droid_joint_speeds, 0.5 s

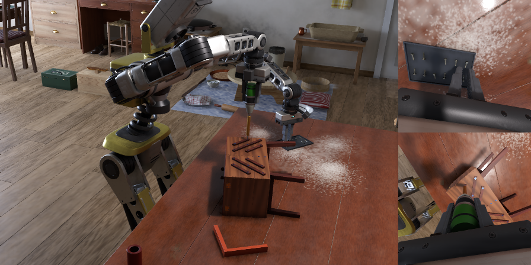R joints 120 -4 -98 81 -58 86 -9, 369 97 313, 0 0 -100, 100 0 0, 37. L joints 89 71 -113 93 -92 66 -11, 414 415 46, 0 0 -100, -55 -84 0, 12. Torso joints 389. Base. Camera 987 -1352 885, -45 79 -41, 86 50 2

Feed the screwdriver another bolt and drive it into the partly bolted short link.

[0.00, 0.01, 0.00, 0.00, 0.00, 0.01, -0.01, 1.00, 0.00, 0.00, 0.00, 0.00, 0.00, 0.00, 0.00, 0.90, 0.000, 0.000, 0.000, 0.000]
